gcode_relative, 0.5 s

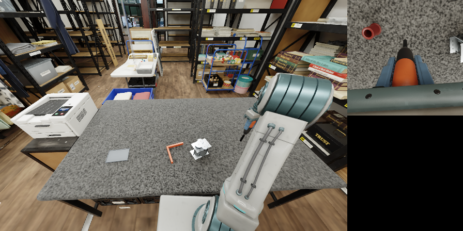R 492 -277 266, -1 0 -100, -31 95 1, 31. Base. Camera 8 153 765, 75 2 -66, 3 -100 0

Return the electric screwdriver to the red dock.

G91 G1 X8.7 Y-97.8 Z-16.0 A-0.2 B-0.3 C0.1 S0.0
